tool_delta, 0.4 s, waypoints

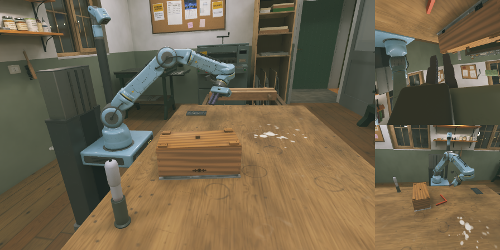R 109 279 1053, -49 71 -51, 73 0 -69, 10. Base. Camera 479, -2 35 94, 100 5 0

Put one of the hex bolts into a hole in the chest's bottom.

R501499499500500500500 B501598501
